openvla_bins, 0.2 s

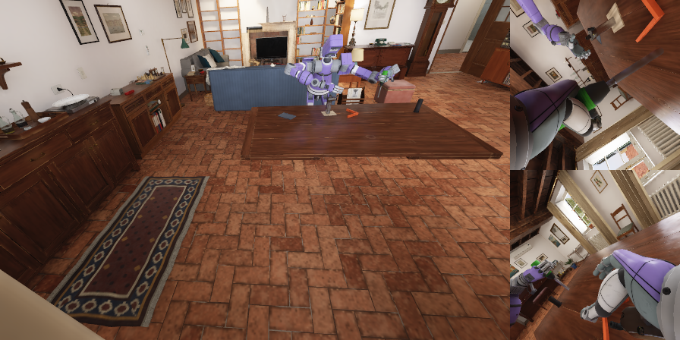R 758 -729 1892, 97 9 23, 13 58 -80, 70, tips 15 4 124, 21 89 125, 4 90 125, -13 90 121. L 1058 -725 1733, -23 68 -70, 96 3 -28, 0, tips 14 -39 123, 18 -47 124, 7 -40 76, -10 -39 73. Base. Camera 1571, -5 -80 -59

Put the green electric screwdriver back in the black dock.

128 128 128 128 128 128 187 128 128 128 128 128 128 128 128 128 128 128 128 128 128 128 128 128 128 0 128 128 128 128 128 128 128 128 128 128 128 128 125 154 128
